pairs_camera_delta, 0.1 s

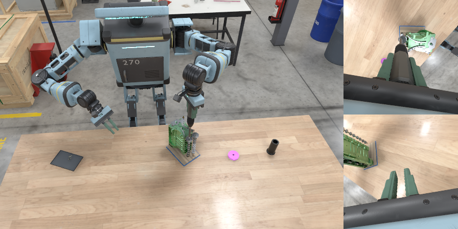R -293 80 1312, 60 76 27, -74 65 -19, 16. L 87 -7 1124, 0 70 72, -42 -65 63, 31. Base. Camera 1191, 0 -69 -72

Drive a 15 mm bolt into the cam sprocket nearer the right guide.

R: position x=-43 y=+19 z=+12 rotation rx=+7.6 ry=+6.6 rz=+11.0 | L: position x=-1 y=-1 z=+0 rotation rx=+0.3 ry=+0.3 rz=-0.3 grip=-31 | base forward=+0 left=+0 turn_left=+0.0
